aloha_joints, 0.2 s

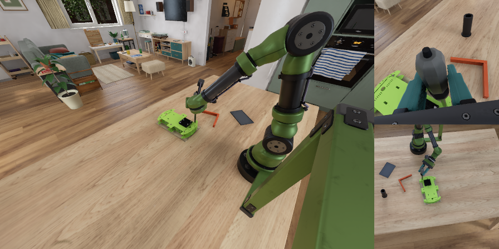R joints -9 10 17 129 -100 73 -68, 394 -19 190, 54 -67 -50, -78 -63 1, 36. Camera 37 439 553, 50 -54 -67, -73 -68 0
[-0.156, 0.183, 0.297, 2.258, -1.750, 1.267, -1.191, 0.38]

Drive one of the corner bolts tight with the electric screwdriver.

[-0.154, 0.187, 0.293, 2.259, -1.760, 1.267, -1.184, 0.00]
